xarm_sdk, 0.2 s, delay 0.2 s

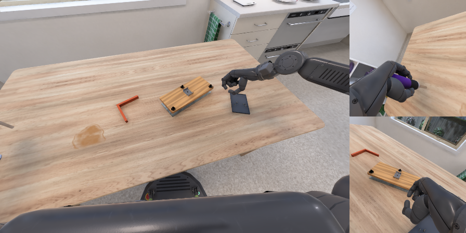R 481 -269 155, -13 28 -95, 87 49 2, 2, tips 17 35 106, 18 59 107, 6 43 74, -10 40 66, -22 39 60. L 354 623 284, -6 -5 -100, -51 -86 8, 23, tips 15 -27 124, 24 -64 125, 6 -65 125, -10 -42 56, -22 -42 51. Base. Head -3 53. Camera 108 -3 554, 53 -4 -85, -6 -100 1
right.set_servo_cartesian([480.9, -268.5, 155.5, 178.7, -18.0, 119.5])
right.set_gripper_position(14)
right.move_thumb(17.5, 34.5, 106.4)
right.move_index(18.3, 59.0, 107.4)
right.move_middle(6.1, 43.3, 74.3)
right.move_ring(-9.6, 40.4, 66.4)
right.move_little(-21.6, 39.4, 59.9)
left.set_servo_cartesian([353.8, 623.4, 284.0, 175.4, 1.6, -30.6])
left.set_gripper_position(200)
left.move_thumb(14.7, -26.9, 124.1)
left.move_index(24.1, -64.1, 124.9)
left.move_middle(5.6, -64.8, 125.0)
left.move_ring(-10.0, -42.4, 56.3)
left.move_little(-21.7, -41.8, 51.2)
base.move(0.0, 0.0, 0.0)
head.move(-3.4, 52.8)

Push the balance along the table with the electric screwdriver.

right.set_servo_cartesian([481.0, -268.8, 155.3, 178.7, -18.0, 119.4])
right.set_gripper_position(11)
right.move_thumb(17.5, 34.6, 106.4)
right.move_index(18.1, 59.1, 107.3)
right.move_middle(6.1, 43.2, 74.3)
right.move_ring(-9.7, 40.2, 65.7)
right.move_little(-21.5, 39.4, 59.5)
left.set_servo_cartesian([400.9, 532.6, 288.6, 176.0, 2.0, -41.4])
left.set_gripper_position(68)
left.move_thumb(15.9, -50.1, 116.9)
left.move_index(22.0, -51.5, 120.4)
left.move_middle(6.0, -52.9, 120.7)
left.move_ring(-10.0, -42.8, 55.8)
left.move_little(-21.2, -41.4, 51.6)
